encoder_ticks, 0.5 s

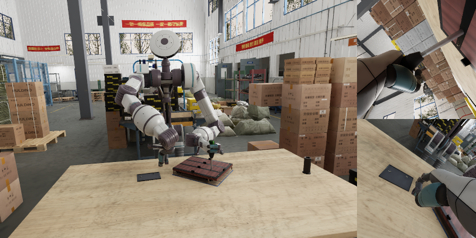R joints 87 14 -114 54 -59 92 35, 674 -87 99, 0 0 -100, -100 0 0, 0, tips 44 95 117, 40 136 149, 8 50 80. L joints 18 25 -39 104 -65 -74 -2, 644 285 193, 34 94 0, -94 34 -9, 0, tips 48 -77 128, 30 -50 81, 8 -50 81. Torso joints 567. Base. Camera 1887 -155 630, -97 13 -19, 14 99 -3
3036,2205,749,2661,1375,3098,2451,0,44,95,117,40,136,149,8,50,80,2254,2336,1606,3233,1312,1203,2029,0,48,-77,128,30,-50,81,8,-50,81,567,0,0,2048

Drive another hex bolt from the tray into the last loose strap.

3037,2207,749,2665,1375,3097,2452,0,44,95,117,40,136,149,8,50,80,2269,2287,1641,3284,1376,1143,1943,0,46,-80,126,31,-58,74,8,-57,75,567,0,0,2048
